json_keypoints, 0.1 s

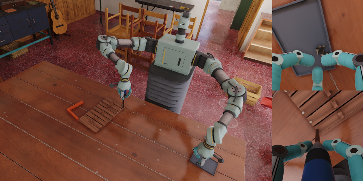R 433 -217 125, 0 -1 -100, -96 -27 1, 21, tips 0 -18 146, 17 9 146, -17 8 146. L 584 396 31, 0 0 -100, 99 12 0, 14, tips 0 15 133, 13 -7 133, -13 -8 132. Base. Camera 1289 244 997, -71 -30 -64, -45 89 8
{"right": {"points": [433.6, -215.4, 244.9, 453.1, -211.6, 124.8, 413.4, -222.6, 125.1], "thumb": [0.0, -18.5, 145.7], "index": [16.7, 8.8, 146.0], "middle": [-16.7, 7.8, 145.8]}, "left": {"points": [584.4, 396.4, 151.2, 600.9, 398.0, 31.1, 567.1, 394.0, 31.2], "thumb": [0.0, 15.1, 132.6], "index": [12.5, -7.5, 132.6], "middle": [-13.2, -7.8, 132.2]}, "base": [0.0, 0.0, 0.000]}

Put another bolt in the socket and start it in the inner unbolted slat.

{"right": {"points": [433.0, -218.7, 244.7, 445.4, -214.6, 124.7, 420.2, -221.6, 124.8], "thumb": [-1.0, 0.7, 135.6], "index": [-14.1, -1.4, 125.0], "middle": [8.5, -9.9, 125.8]}, "left": {"points": [584.2, 396.4, 151.3, 600.5, 398.1, 31.2, 567.1, 394.1, 31.3], "thumb": [0.0, 14.7, 132.6], "index": [12.6, -7.6, 132.5], "middle": [-13.2, -7.9, 132.2]}, "base": [0.0, -0.1, 0.000]}
